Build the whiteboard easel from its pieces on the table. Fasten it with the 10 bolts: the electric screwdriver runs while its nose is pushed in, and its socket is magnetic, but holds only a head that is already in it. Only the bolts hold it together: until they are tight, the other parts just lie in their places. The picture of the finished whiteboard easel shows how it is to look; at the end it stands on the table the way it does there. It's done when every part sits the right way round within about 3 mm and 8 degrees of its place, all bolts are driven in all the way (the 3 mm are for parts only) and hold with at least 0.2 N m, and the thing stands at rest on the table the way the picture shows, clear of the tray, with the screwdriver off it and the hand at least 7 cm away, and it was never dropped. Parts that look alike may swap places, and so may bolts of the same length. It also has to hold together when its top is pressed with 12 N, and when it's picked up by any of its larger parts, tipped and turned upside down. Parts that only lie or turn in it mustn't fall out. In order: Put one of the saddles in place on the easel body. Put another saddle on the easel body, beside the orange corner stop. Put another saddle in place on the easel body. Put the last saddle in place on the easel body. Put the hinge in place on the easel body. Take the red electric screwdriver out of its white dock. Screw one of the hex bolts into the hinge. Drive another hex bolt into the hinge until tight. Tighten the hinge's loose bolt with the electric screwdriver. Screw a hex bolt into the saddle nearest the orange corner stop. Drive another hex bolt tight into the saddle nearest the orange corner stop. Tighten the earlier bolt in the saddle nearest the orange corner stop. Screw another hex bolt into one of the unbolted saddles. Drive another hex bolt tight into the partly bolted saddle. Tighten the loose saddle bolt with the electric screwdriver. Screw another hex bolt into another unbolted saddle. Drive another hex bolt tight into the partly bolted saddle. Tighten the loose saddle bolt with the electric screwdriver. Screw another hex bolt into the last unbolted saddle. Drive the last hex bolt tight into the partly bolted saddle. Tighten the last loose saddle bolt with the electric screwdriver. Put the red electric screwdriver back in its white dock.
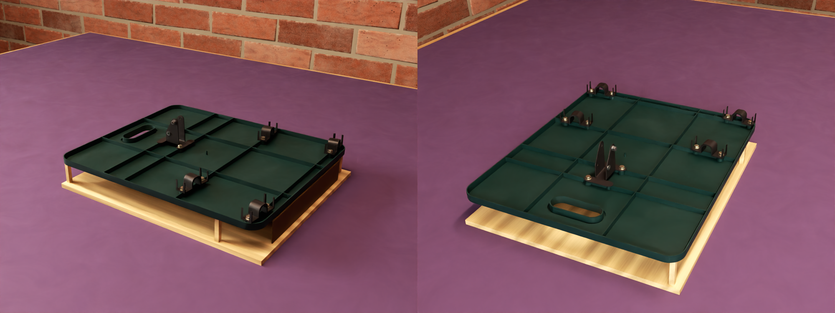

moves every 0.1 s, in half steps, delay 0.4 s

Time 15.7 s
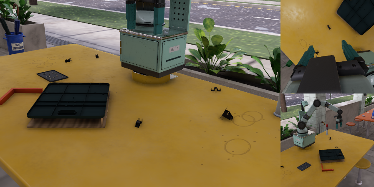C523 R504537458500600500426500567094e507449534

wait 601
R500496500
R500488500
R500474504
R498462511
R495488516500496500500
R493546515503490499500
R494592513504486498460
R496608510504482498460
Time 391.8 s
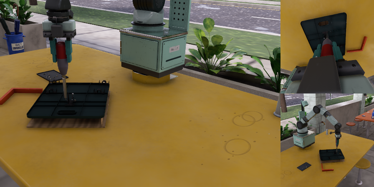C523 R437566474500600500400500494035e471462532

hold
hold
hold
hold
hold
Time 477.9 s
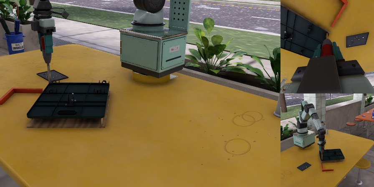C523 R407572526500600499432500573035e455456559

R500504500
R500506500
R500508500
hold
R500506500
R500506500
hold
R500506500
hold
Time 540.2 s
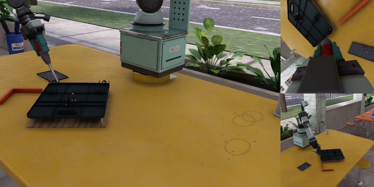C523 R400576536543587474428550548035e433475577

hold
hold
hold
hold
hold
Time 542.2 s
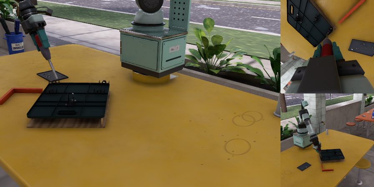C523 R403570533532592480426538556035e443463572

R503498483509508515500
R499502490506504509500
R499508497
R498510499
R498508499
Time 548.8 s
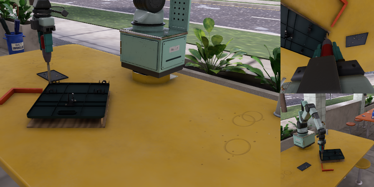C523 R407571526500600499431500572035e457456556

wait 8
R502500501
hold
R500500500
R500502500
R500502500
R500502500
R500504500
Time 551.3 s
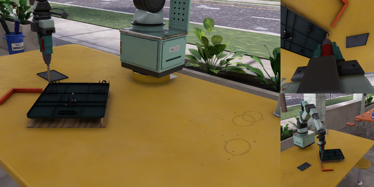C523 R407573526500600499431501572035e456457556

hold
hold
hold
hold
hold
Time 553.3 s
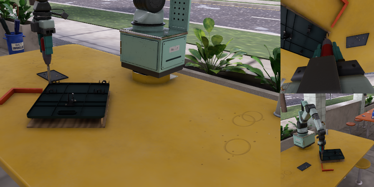C523 R407573526500600499431501572035e456457556

hold
hold
hold
R502508501
hold
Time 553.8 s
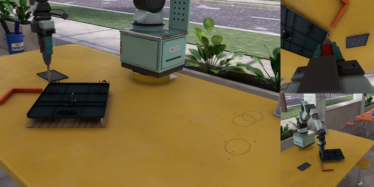C523 R407574526500600499431501572035e456457556

hold
R499502502
R499500502
R500498500
R500498500
hold
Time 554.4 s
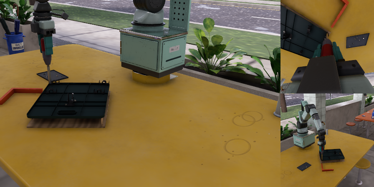C523 R407574526500600499431500572035e456457556

hold
hold
hold
hold
hold
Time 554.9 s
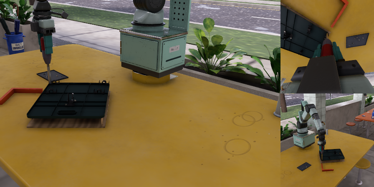C523 R407573526500600499431501572035e456457556

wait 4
R503502499502500501500
R505502496502500504500
R509504494505500508500
R515504488510500511500
R518504485512500515500
R519504484514500516500
R519506484514500516500
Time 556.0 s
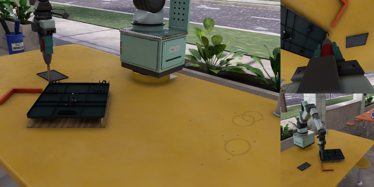C523 R407573525498600501431498572035e457456555

R522508483516500517500
R522508483513500517500
R521510485514500516500
R519510484514500516500
R520512482514500516500
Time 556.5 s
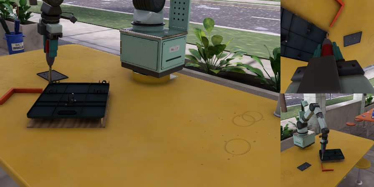C523 R413574520481597515433476571035e470456541

R519512484514500516500
R518514485512500515500
R514510490508500510500
R508502495
R503498499500500500500
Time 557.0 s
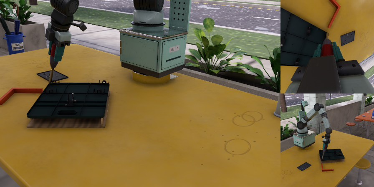C523 R418576516466590528439456566035e484461526

R501496498
R501494498
R500490500
R500490500
hold
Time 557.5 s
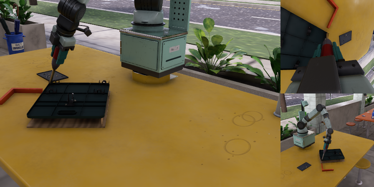C523 R420577515461587531441450564035e488463522

hold
hold
hold
hold
hold
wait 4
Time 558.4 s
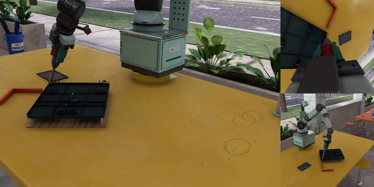C523 R420575515462587532441451564035e488463523

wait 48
R500496500
R502488501
R502480501499502502500
R495474511497508501500
R486472527493516500500
R475472544484532499500
R466476554477546500500
R460482560476552501500
R458486564476554501500
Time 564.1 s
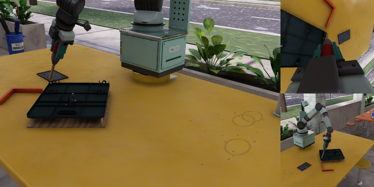C523 R419571517463588531445452569035e488459527

R462488566477556500500
R462488568477558500500
R465490565478556498500
R463492567478556498500
R465496568480556497500
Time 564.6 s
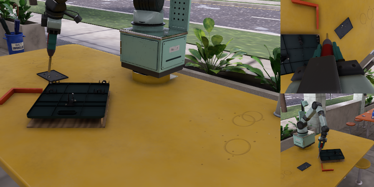C523 R409566534477594525485471595035e477454538

R466498571480556497500
R466500571480558497500
R468502567482556496500
R470506564484554495500
R471512562484552495500
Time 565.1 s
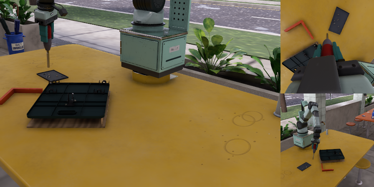C523 R399565552490598514536490593035e466453550

R477516552489540495500
R482520545492528497500
R489520533496516500500
R491518525
R494514513500502500500
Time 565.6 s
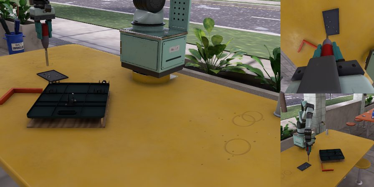C523 R392568569499600502575499567035e454456560

R497512505
R499508502
R502506501
hold
R501502498
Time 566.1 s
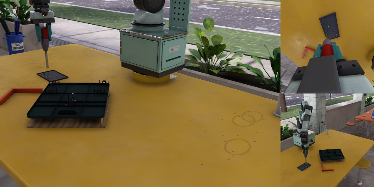C523 R389573574499600500580501560035e450459563

hold
hold
hold
hold
hold
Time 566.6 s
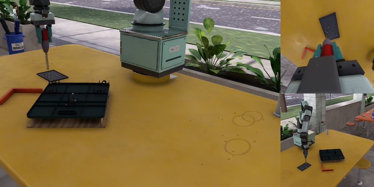C523 R390574574499600500580500561035e449460563

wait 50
R500500500
R502510501
R502522501
R503530499
R503530499
R503524499
R502516501
R502512501
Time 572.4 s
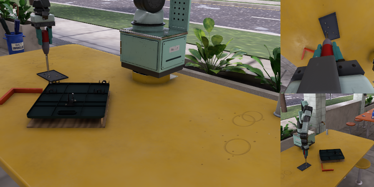C523 R390577574499600500579500561035e447462563

R502508501
hold
R502504501
R502504497
R505504491
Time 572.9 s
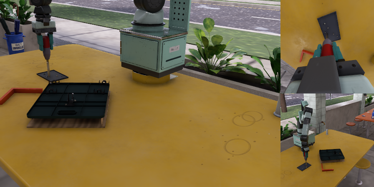C523 R390583574499600500580500561035e445464563

R511502483
R513502480498502499500
R512502477
R512504477
R512504477
R515502476498502499500
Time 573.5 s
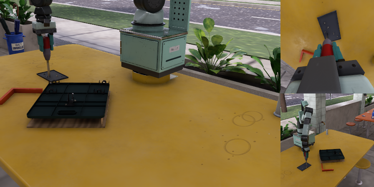C523 R392583572499600501580501561035e446464561

R514502478
R513504482
R509504485
R508502486
R505500491
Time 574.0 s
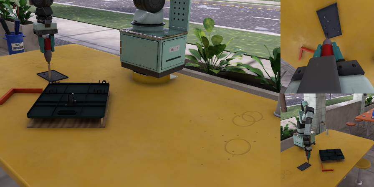C523 R395583566499600500581501559035e448463558

R504496498498502499500
R503490507496504500500
R501486517488508500500
R501490536473516498500
R501500552461522495500
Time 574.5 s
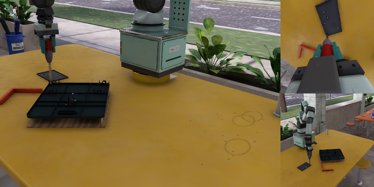C523 R396583564499600500581501559035e450462557

R501508567450528493500
R503516572442532490500
R501524574439534488500
R499530566439532484500
R499538566442530480500
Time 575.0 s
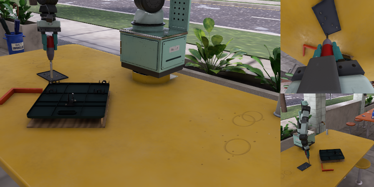C523 R397582572500598478588510546035e444460580

R501540559447524479500
R503538544457518483500
R503532530466514486500
R501522517476508490500
R502516513482504491500
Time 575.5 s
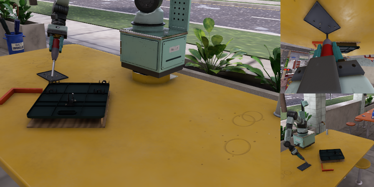C523 R397590590499572431599512511035e434480616

R499514509488504493500
R499510506493504496500
R500508504495502497500
R500506504
R501504503
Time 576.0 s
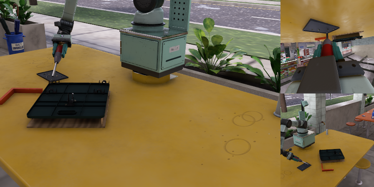C523 R397597597499552415600502500035e432496627

R499502502497500501500
hold
hold
hold
hold
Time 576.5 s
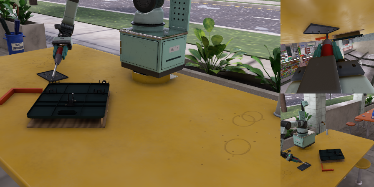C523 R397599598499549413600500499035e432499629

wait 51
R499498497
R500498493
R498500487
R498502485
R499504486
R500506488
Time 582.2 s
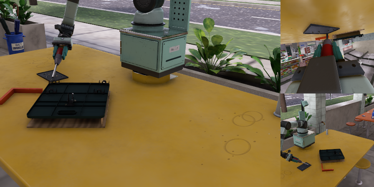C523 R397599597499549413600501499035e431499628

R499504490
R500502493
R500500496
R500500496
hold
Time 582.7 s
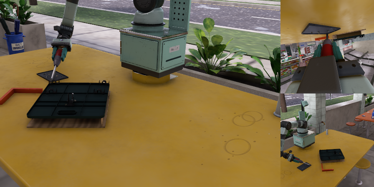C523 R397600594499549413600501499035e431500627

R500500496
hold
R502500497
R502500497
R500498496
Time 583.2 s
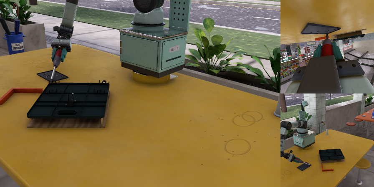C523 R397601593499548412600501499035e430500627

R499500497500494512500
R499500497501486524500
R499500497500482531500
R499500497501482533500
R501500498500482535500
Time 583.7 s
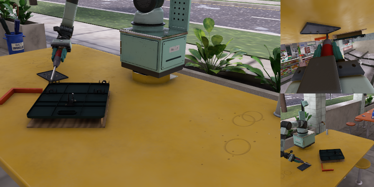C523 R397601592499548412600504501035e431499627

R501500498501482533500
R501500498499482532500
R499500497500482531500
R499500497500492512500
R501500498499506486500
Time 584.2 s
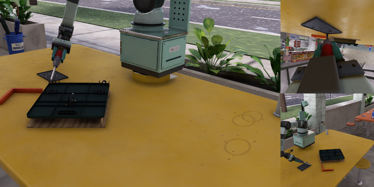C523 R397600592498549413593533516035e432499629

R501500498499516471500
R501500498499518467500
R499500497499518464500
R499500497499518467500
R499500497499518467500
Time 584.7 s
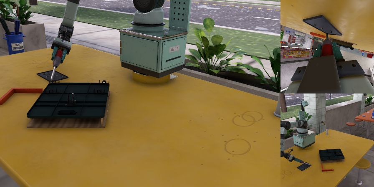C523 R397601592498548413592535517035e432499630

R499500497499518467500
R499500497499518467500
R501500498499518467500
R501500498499518464500
R499500497499518464500
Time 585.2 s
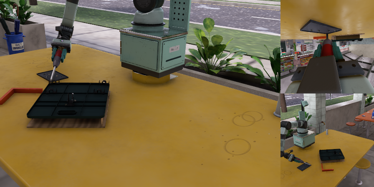C523 R397600592499548413600505501035e431499627

R499500497499518467500
R501500498499518467500
R501500498499518467500
R501500498499518467500
R503502499497506486500
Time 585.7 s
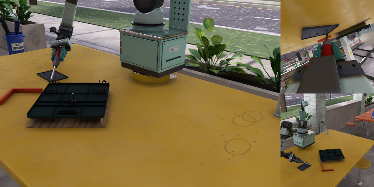C523 R397601592499548412595474485035e429499624

R502506501494494510500
R502508501491486523500
R502510501490484527500
R502510501490486527500
R502510501490486527500
